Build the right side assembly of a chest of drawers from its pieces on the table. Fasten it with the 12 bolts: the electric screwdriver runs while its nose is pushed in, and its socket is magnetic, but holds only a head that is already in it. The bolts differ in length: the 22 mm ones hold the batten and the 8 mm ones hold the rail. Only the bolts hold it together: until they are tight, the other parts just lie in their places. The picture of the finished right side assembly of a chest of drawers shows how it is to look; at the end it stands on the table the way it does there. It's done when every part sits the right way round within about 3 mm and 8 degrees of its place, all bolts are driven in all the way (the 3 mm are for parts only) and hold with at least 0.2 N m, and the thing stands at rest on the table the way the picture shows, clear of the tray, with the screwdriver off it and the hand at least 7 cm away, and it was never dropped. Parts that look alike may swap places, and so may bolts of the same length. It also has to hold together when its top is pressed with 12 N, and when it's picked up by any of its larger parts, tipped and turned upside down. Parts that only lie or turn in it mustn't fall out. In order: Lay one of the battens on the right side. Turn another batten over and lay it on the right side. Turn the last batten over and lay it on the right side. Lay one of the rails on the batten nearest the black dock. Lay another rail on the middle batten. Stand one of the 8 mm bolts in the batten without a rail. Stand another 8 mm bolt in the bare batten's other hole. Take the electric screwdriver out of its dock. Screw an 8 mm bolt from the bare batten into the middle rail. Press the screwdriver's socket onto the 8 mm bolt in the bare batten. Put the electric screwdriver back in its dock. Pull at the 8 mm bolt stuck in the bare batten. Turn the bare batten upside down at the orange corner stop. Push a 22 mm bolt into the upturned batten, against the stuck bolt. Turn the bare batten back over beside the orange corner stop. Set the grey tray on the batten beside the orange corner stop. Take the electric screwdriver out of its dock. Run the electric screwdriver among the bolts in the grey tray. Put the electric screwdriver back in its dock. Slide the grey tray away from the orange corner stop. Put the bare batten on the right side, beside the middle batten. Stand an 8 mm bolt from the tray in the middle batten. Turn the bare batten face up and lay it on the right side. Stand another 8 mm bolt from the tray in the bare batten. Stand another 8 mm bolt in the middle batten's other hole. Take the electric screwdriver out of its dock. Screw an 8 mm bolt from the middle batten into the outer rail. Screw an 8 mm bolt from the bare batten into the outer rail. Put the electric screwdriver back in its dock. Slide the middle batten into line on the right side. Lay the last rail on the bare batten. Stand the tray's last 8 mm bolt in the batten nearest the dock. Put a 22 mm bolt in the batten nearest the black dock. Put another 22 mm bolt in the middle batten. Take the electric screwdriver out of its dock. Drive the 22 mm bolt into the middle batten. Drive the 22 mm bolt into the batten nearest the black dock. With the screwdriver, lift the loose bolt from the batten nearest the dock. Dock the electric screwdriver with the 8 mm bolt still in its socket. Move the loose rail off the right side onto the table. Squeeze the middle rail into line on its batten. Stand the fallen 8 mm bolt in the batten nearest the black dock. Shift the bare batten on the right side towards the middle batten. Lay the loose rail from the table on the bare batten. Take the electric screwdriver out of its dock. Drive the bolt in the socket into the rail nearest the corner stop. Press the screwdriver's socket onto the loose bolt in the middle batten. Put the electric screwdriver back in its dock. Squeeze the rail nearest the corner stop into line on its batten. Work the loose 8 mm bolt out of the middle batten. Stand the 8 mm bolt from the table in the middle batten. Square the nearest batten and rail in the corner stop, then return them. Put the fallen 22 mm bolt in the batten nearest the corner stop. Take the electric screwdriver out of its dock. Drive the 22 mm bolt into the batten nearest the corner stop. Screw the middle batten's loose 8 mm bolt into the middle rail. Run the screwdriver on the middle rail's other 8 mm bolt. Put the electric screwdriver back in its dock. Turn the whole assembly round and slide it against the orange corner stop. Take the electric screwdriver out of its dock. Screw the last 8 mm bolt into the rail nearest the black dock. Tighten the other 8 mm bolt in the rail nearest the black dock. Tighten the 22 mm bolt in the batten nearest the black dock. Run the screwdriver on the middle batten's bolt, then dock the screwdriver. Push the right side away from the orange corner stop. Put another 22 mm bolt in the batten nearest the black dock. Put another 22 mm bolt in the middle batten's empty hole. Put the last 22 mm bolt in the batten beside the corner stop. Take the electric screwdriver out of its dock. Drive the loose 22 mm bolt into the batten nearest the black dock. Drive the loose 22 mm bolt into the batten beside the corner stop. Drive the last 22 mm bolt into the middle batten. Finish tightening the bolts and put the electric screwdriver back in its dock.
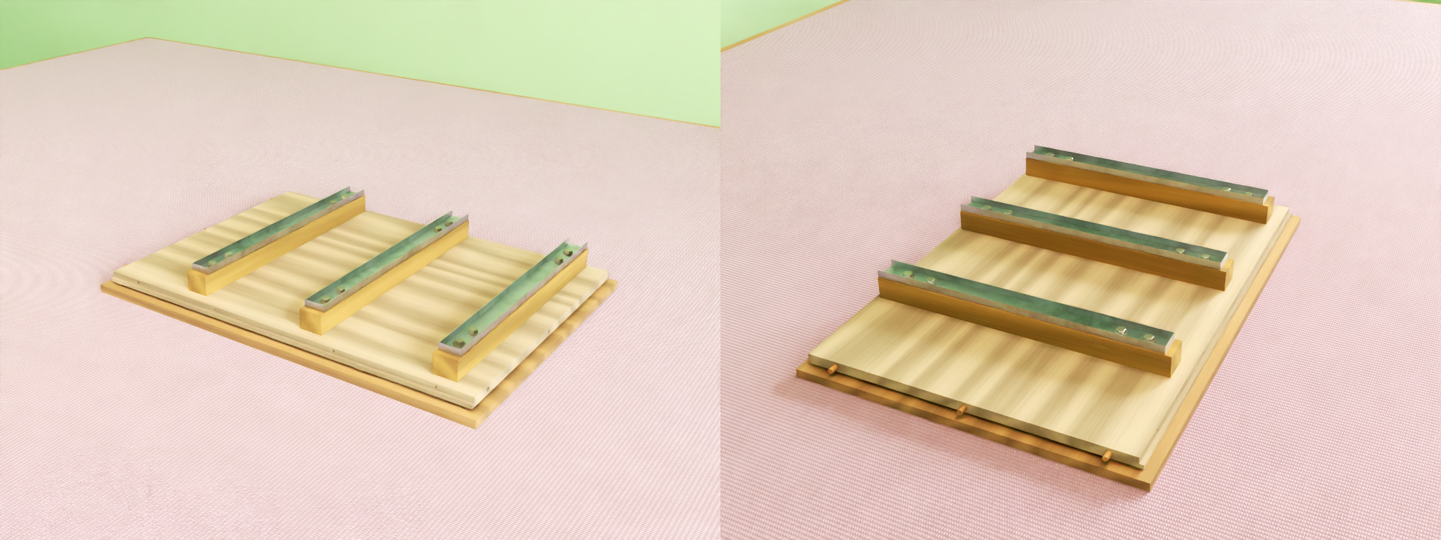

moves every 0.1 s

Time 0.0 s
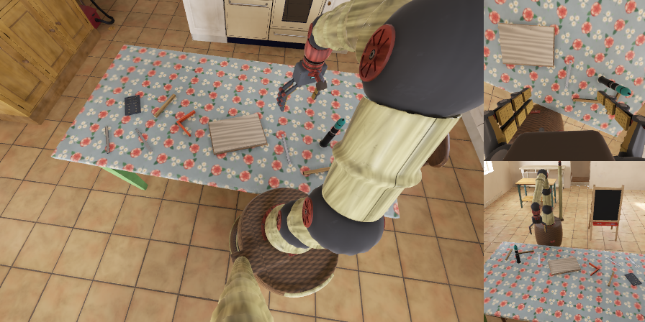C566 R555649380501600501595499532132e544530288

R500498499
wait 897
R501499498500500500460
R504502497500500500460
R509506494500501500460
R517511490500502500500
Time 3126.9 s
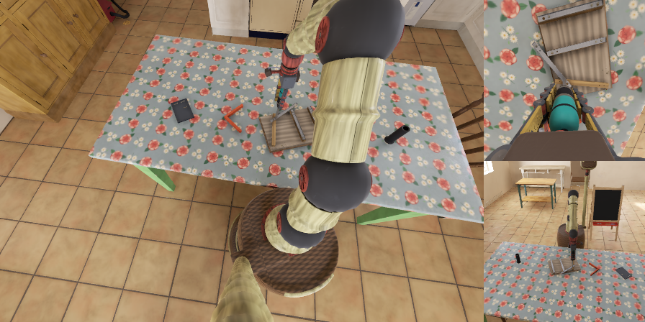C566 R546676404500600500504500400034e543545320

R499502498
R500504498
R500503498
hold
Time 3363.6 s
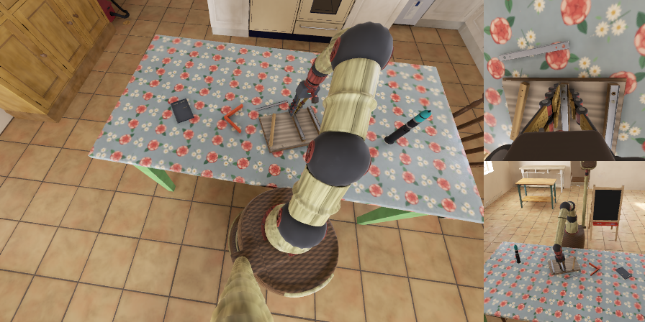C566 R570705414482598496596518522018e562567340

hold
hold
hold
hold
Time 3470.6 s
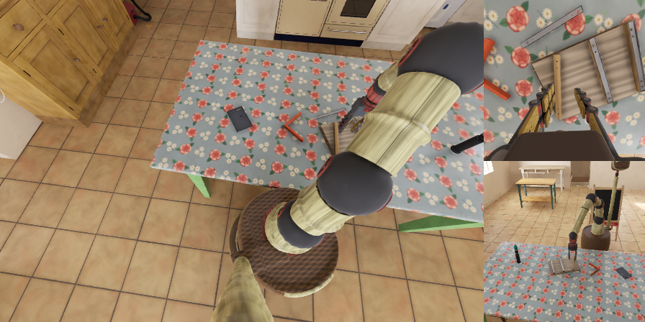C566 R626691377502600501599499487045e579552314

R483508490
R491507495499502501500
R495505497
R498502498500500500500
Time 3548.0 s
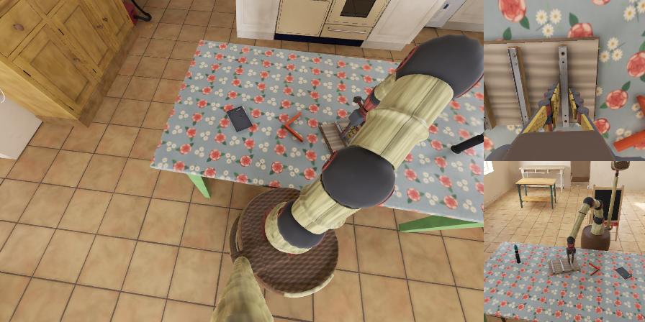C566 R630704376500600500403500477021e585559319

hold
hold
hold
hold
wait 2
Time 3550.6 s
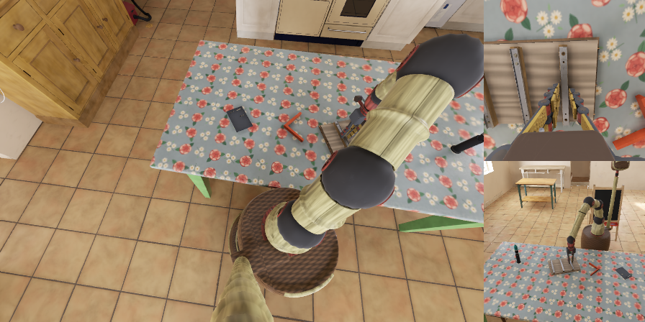C566 R630702376500600500403500477021e584559318

R499482499
R499480499
R499482499
R500486499
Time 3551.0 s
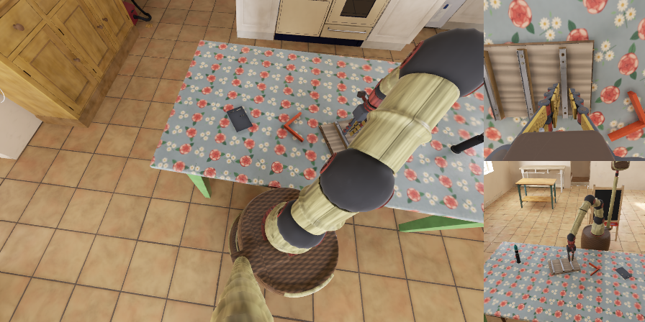C566 R630695376500600500403500477021e582555316

R501491499
R500495499
hold
hold
hold
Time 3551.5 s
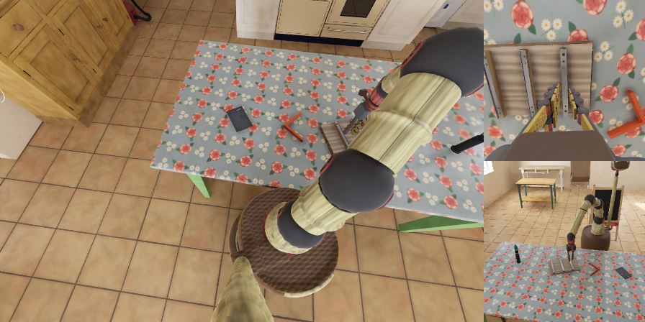C566 R630693376500600500403500477021e582554315

hold
hold
B498496500
B495490500
B491484500
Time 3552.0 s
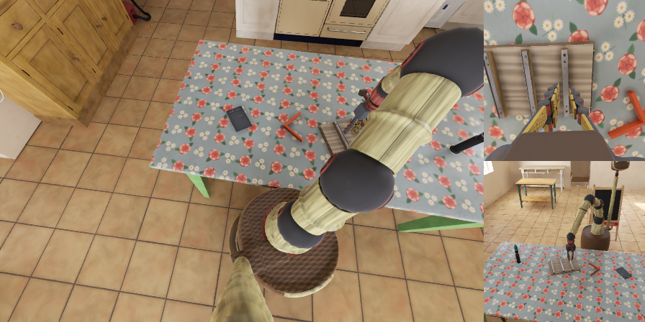C566 R631693376500600500403500477021e584554315

B488479500
B486474500
B483469500
B480464500
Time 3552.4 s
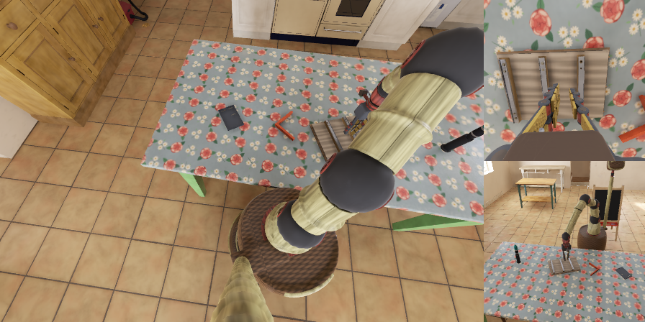C566 R631693376500600500403500477021e584554315

B478460500
B477457500
B476455500
B475454500
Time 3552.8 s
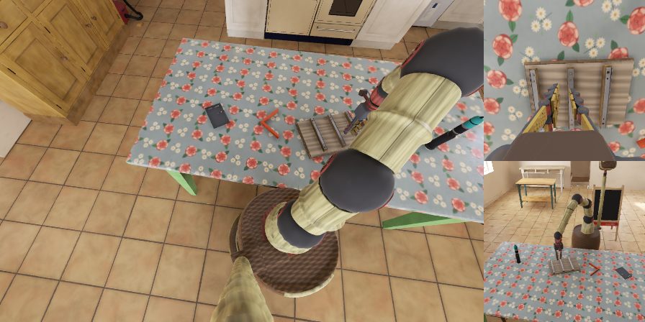C566 R630693376500600500403500477021e585554315

B474454500
B475454500
R499498498 B476454500
B476456500
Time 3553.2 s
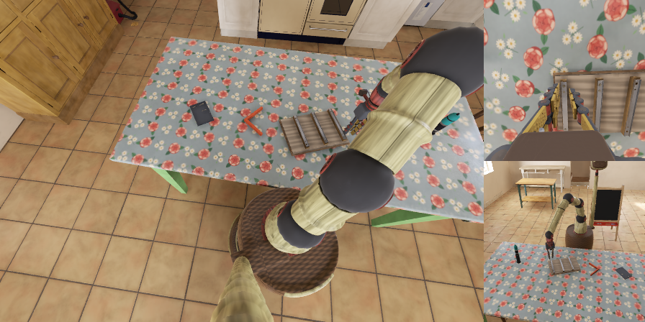C566 R630693376500600500403500477021e582554315

B477459500
B480463500
B482467500
B484471500
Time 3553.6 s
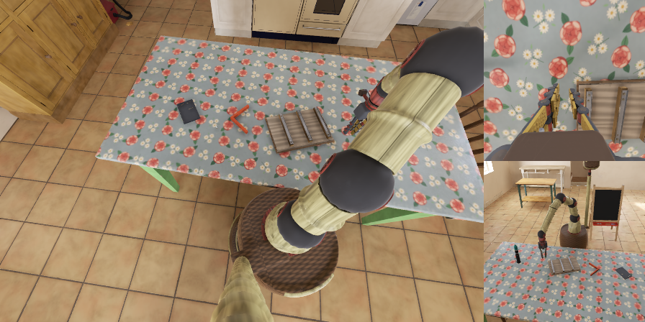C566 R629693376500600500403500477021e581554315

B487476500
B490482500
B494488500
B497494500
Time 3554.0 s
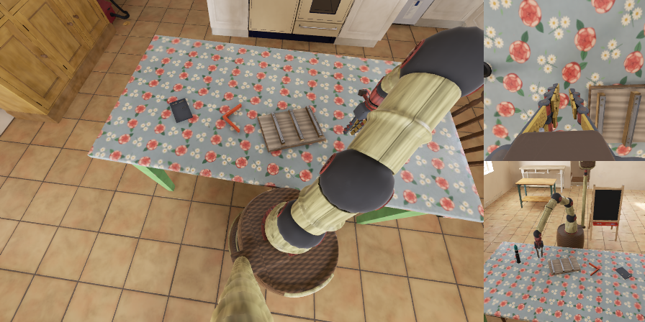C566 R629694376500600500403500477021e580554315

hold
hold
hold
hold
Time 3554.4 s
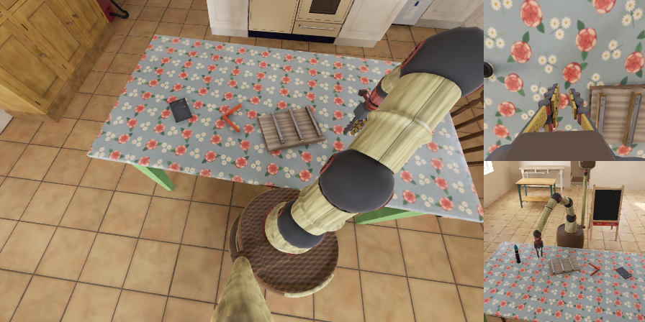C566 R630693376500600500403500477021e582554315

hold
hold
hold
hold
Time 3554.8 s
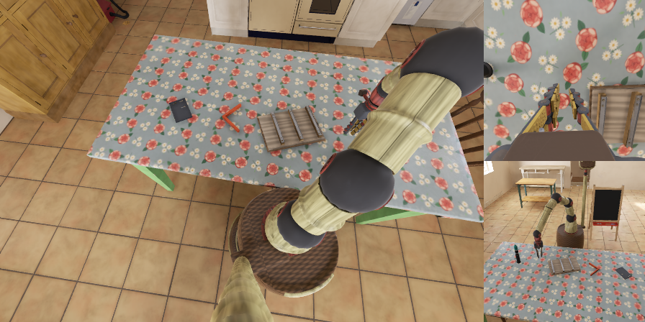C566 R630693376500600500403500477021e582554315

hold
hold
hold
R499496499
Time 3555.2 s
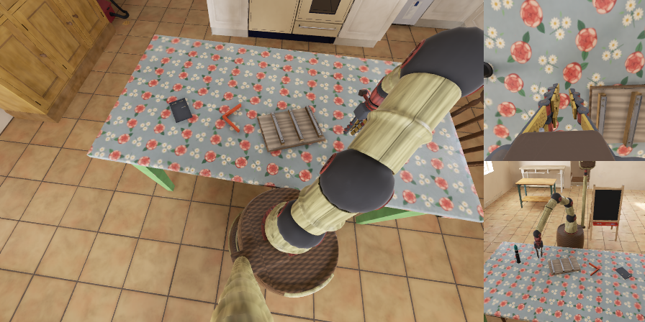C566 R630693376500600500403500477021e582554315

R499492499
R502486499500498500500
R506480499500495500535
R513473499500490500500
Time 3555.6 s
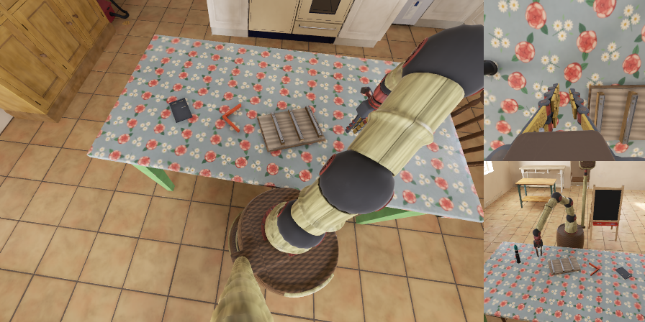C566 R631690376500600500403500475021e581552313

R520467499500485500500
R529463500500478500500
R535462500500473500500
R539462500500470500500
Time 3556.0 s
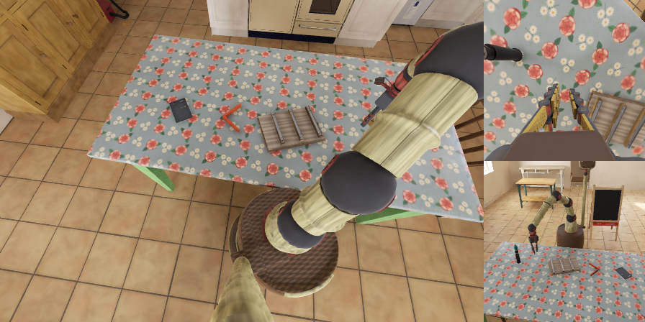C566 R643674376500600500416500446021e583550310

R540461500500469500500
R540461499500468499500
R539461498500468499500
R539462498500468500500
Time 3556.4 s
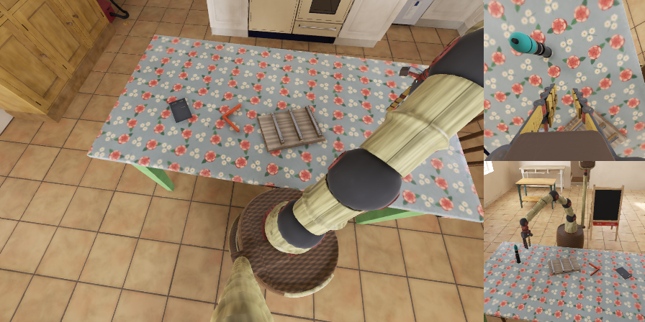C566 R660658376501600500449500414038e589550309

R540463499500469500500
R541471499501469500500
R542478499501469499500
R540487499500472499500
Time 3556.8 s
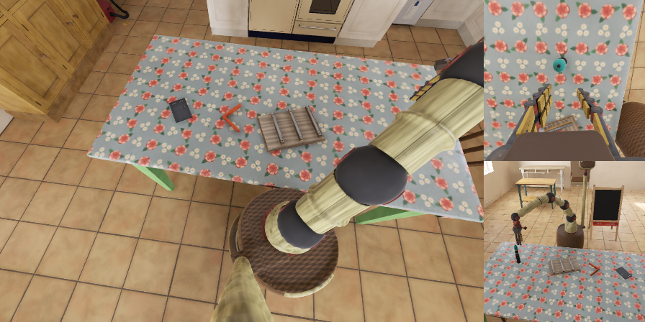C566 R676647376500600500487500401056e598555311

R535494500500476499500
R526500499500483500500
R517502499500489499500
R508502498500494499500
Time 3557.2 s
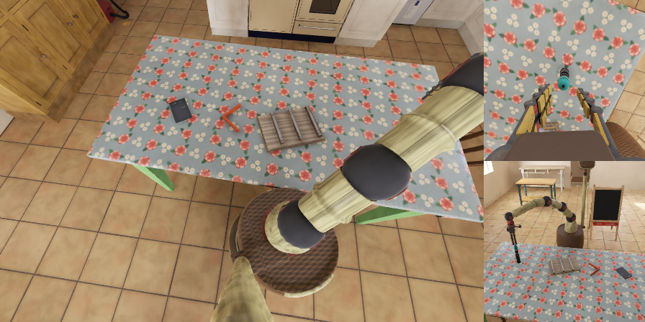C566 R690645377500600500520500402056e606563314

R502499498
hold
hold
hold
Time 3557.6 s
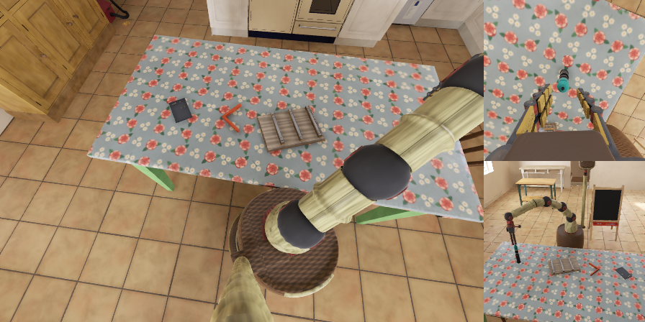C566 R691645377501600500522500402056e607564314

hold
hold
hold
hold
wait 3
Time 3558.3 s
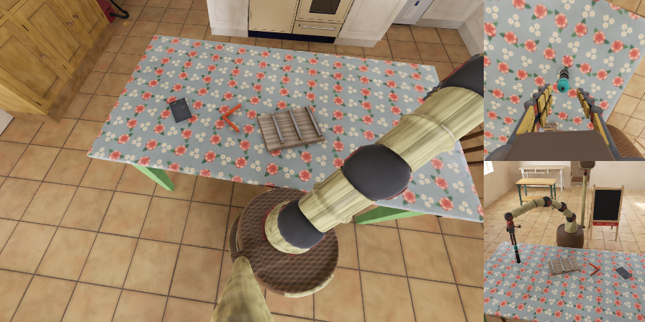C566 R691646377501600500522500402056e607564314

hold
hold
hold
hold
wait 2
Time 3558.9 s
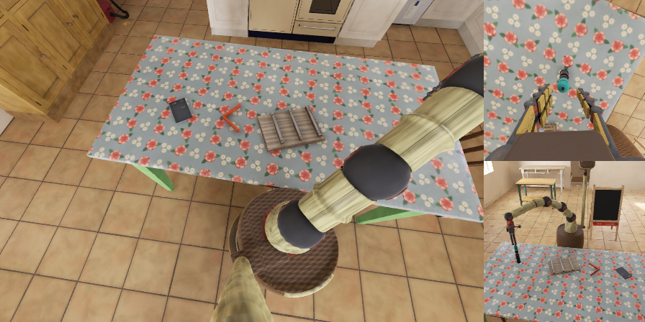C566 R691646377501600500522500402056e607564314

hold
hold
hold
hold
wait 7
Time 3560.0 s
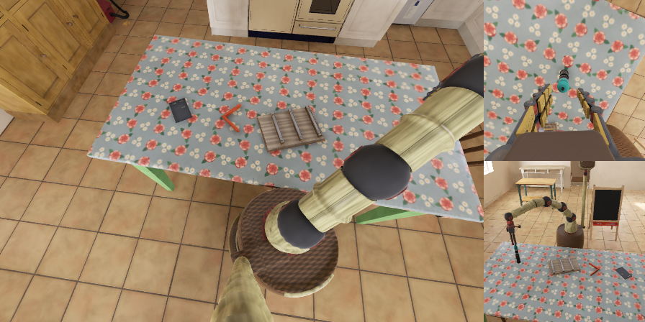C566 R691646377501600500522500402056e607564314

R499499499
R499500499
R499502499
R498505500
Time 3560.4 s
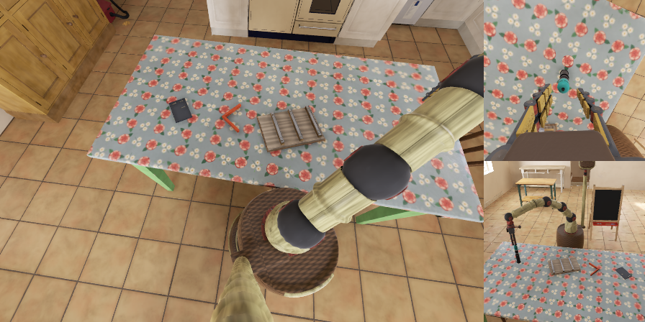C566 R691647377501600500522500402056e607564314

R498509500
R498515499
R498520499
R499525499
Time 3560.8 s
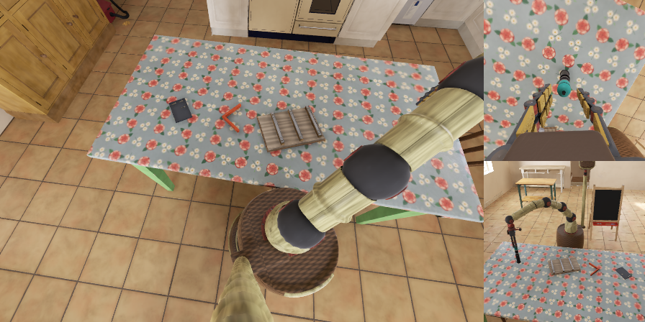C566 R690655377501600500522500402056e607565315

R499527498
R499528498
R498528498
R498528499
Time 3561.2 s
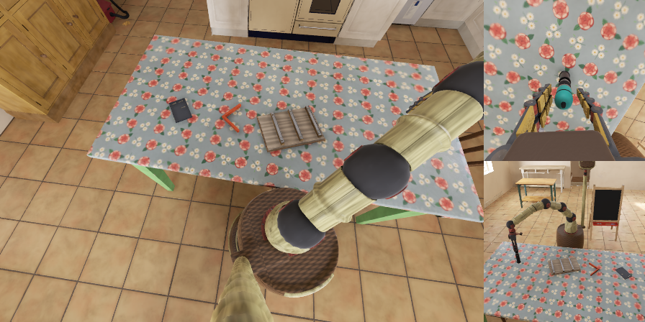C566 R690668377500600500522499402056e609569316

R499526499501500500490
R499523499
R499520498
R499514498
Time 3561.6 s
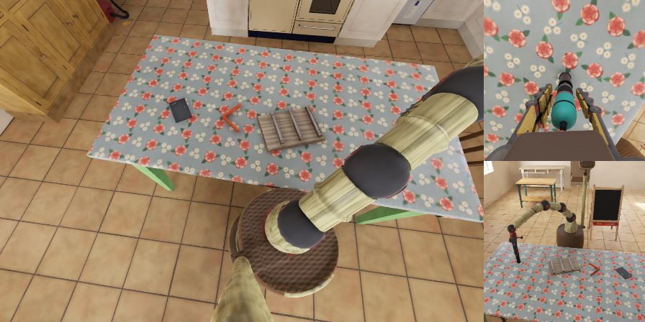C566 R690678377500600500522500402048e611572317

R499509498
R499505499
R499502499
hold
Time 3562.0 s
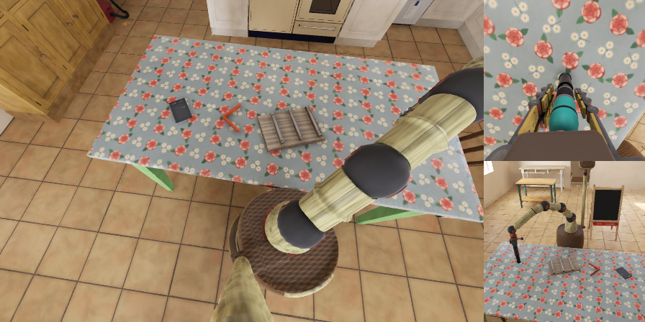C566 R690681377500600500522500402046e611574317

hold
R499498498500500499460
R499498498500500499460
R499498499500500500460
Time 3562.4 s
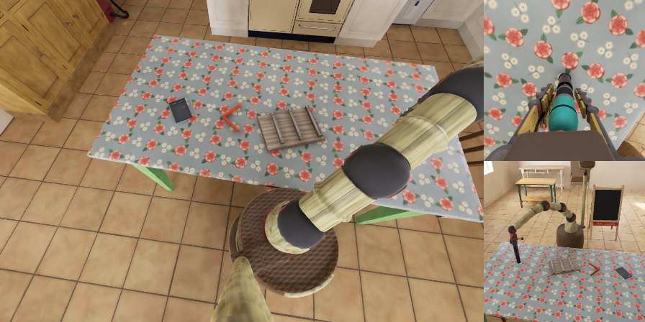C566 R690681377501600500522500402046e611573317

hold
R500499499500500500460
R499498500500500500465
R499498500
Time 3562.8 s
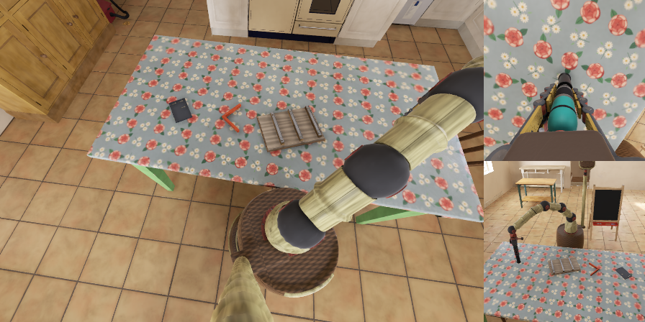C566 R690681377501600500522500402034e611574318

hold
hold
hold
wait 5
R499496500
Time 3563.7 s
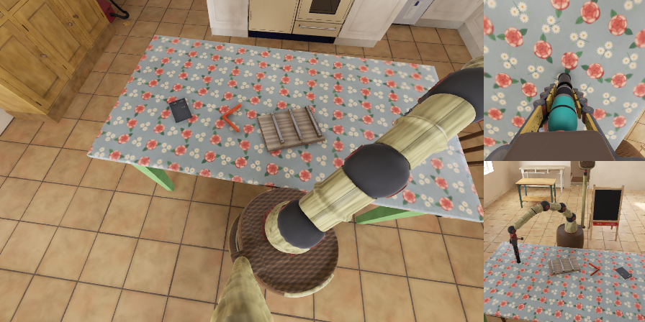C566 R690681377501600500522499402034e611574318

R499493500
R499489500
R500483499
R500477497
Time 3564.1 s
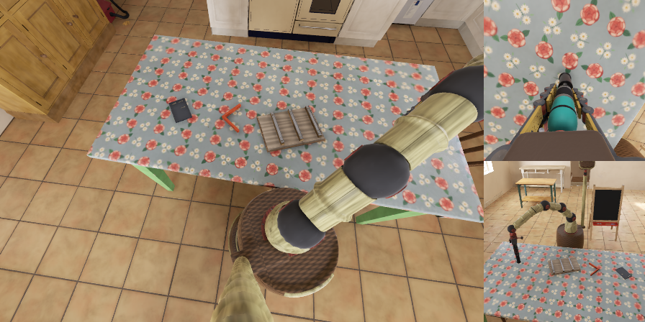C566 R690677377501600500522500402034e610573317

R500473497
R499470499
R499467500
R500464500
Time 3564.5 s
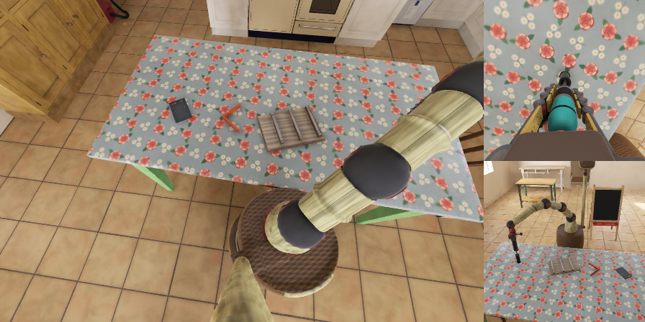C566 R690665377501600500522500402034e608568316

R500463499
R500463499
R499468498
R499473499
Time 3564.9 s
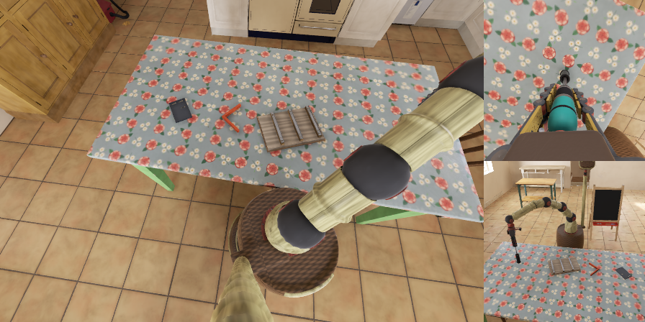C566 R690652377501600500522500402034e607565314

R499479499
R499486499
R499492499
hold
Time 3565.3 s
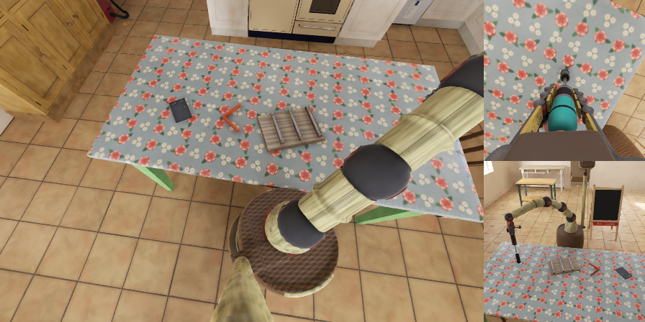C566 R690647377501600500522500402034e606564314

hold
hold
hold
hold
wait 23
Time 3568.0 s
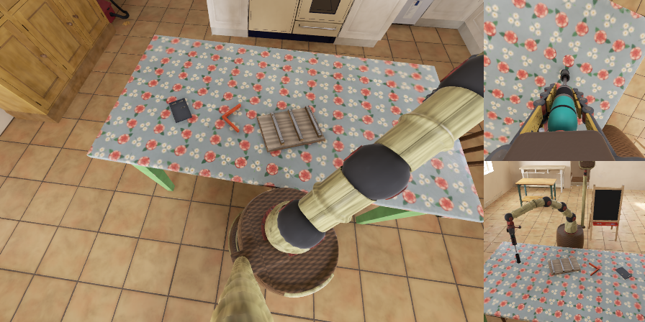C566 R690647377501600500522500402034e606564314

hold
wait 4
R496497498
R491498498
R481499498
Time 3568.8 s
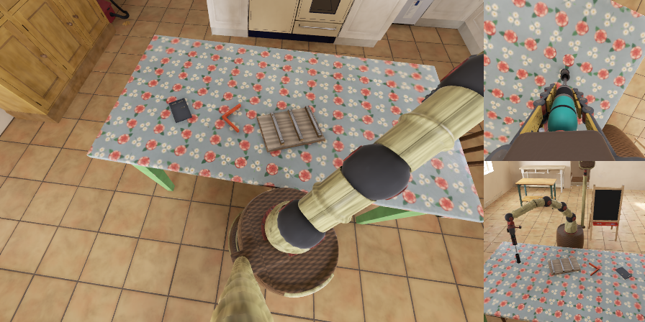C566 R689647377501600500522500402034e605563314

R472499498
R461500498
R454502497501500500500
R449504497
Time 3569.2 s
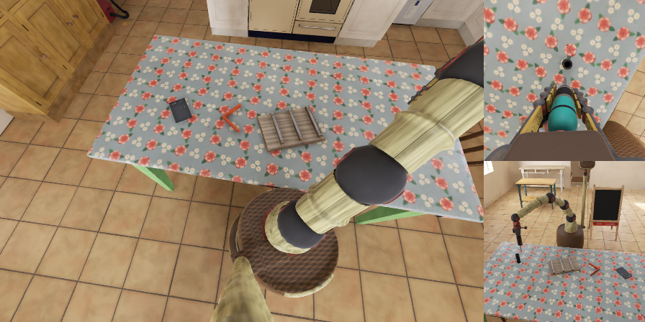C566 R674649377502600501522500402034e595553310

R448503497
R448502498
R448502499
R448503499
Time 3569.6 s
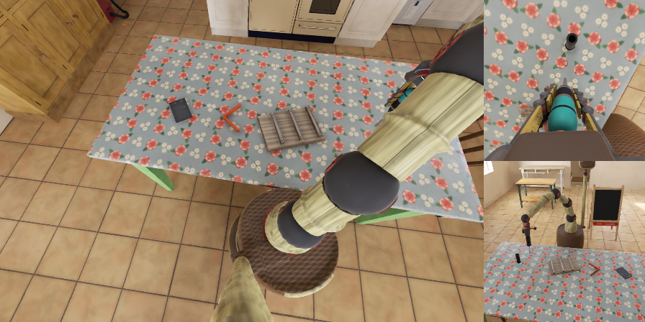C566 R652651377502600501522501402034e582545306

R449504498
R449504497
R449504497
R448503498501500501500
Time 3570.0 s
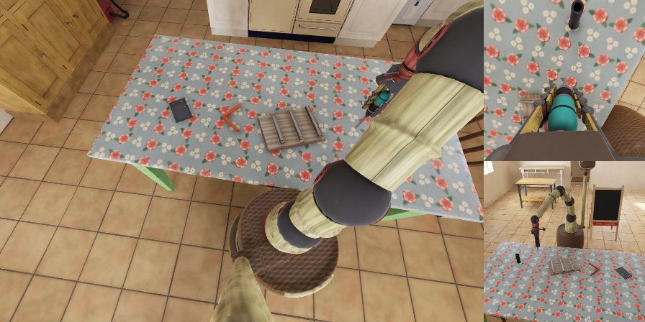C566 R630654376502600501522501402034e571540301

R448504499
R448504499
R449504499
R449503498
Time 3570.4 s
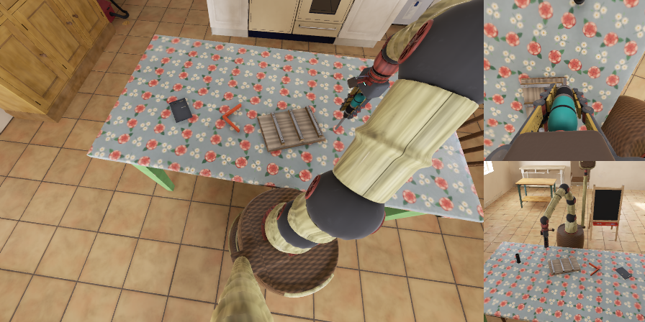C566 R611657376501600502522501402034e561536297

R448502497
R447502496
R447502496
R448502497501500502500
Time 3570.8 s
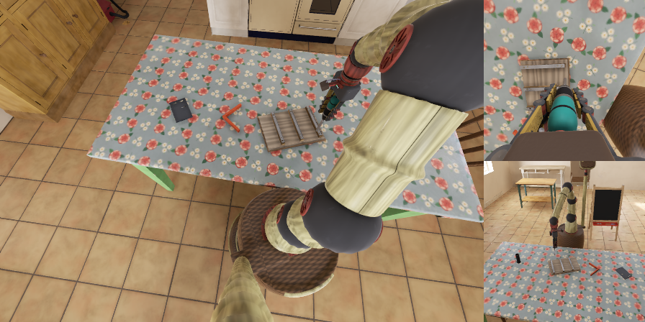C566 R586660375501600502522502402034e553534292

R449503497
R449503497
R448504497
R453505498
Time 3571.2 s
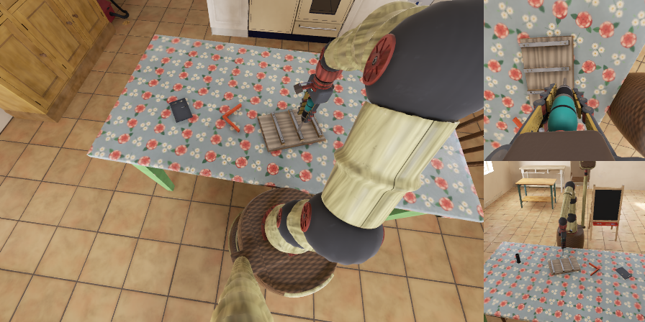C566 R565662374501600503522503402034e547533289

R462509497
R473510499
R484511499
R492509500
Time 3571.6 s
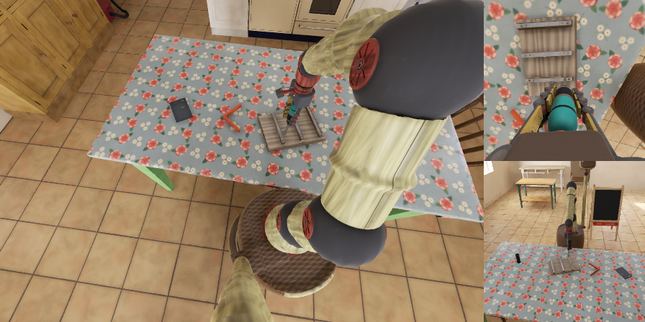C566 R552667374500600503522503403034e544534290

R498507500
R500504500
hold
R500499499
